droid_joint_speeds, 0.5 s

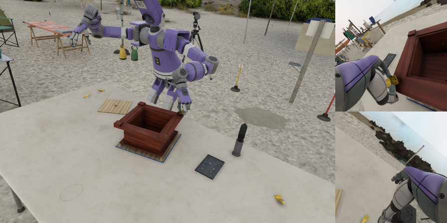R joints 113 50 -53 103 -114 99 -137, 554 -225 400, 0 0 -100, 100 0 0, 96, tips 15 -12 123, 21 106 124, 4 106 125, -13 107 122. L joints 32 76 -9 103 38 -80 78, 458 539 151, 2 3 -100, -50 -86 -3, 14, tips 18 -27 107, 18 -66 109, 6 -45 63, -10 -43 55. Torso joints 425. Base. Camera 1389 1104 763, -71 -51 -49, -61 79 7

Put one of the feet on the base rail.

[0.00, 0.00, 0.00, 0.00, 0.00, 0.00, 0.00, 0.00, 0.000, 0.000, 0.000, 0.000, 0.000, 0.000, 0.000, 0.000, 0.000, 0.000, 0.000, 0.000, 0.00, -0.01, -0.01, -0.01, -0.02, 0.01, 0.00, 1.00, 0.000, 0.000, 0.000, 0.000, 0.000, 0.000, 0.000, 0.000, 0.000, 0.000, 0.000, 0.000, 0.000, 0.000, 0.000, 0.000]
